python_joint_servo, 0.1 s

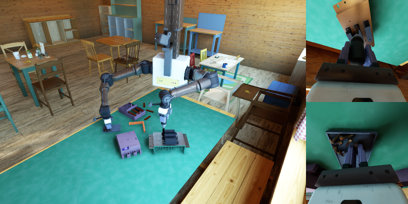R joints 70 55 -95 86 82 -68 -98, 526 -380 16, -3 3 -100, -77 -64 0, 10. L joints 111 26 -116 88 111 -75 -42, 575 126 274, -1 -1 -100, -99 13 0, 37. Torso joints 305. Base. Camera 1535 409 1024, -80 -30 -53, -36 93 0
right.servo_j([1.217, 0.960, -1.658, 1.495, 1.437, -1.189, -1.703])
right.gripper.move(0.010)
left.servo_j([1.943, 0.455, -2.016, 1.537, 1.936, -1.318, -0.736])
left.gripper.move(0.037)
torso.move(0.305)
base.move(0.000, 0.000, 0.000)

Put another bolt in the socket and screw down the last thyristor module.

right.servo_j([1.214, 0.957, -1.659, 1.490, 1.440, -1.188, -1.706])
left.servo_j([1.945, 0.454, -2.019, 1.538, 1.930, -1.319, -0.734])
left.gripper.move(0.000)
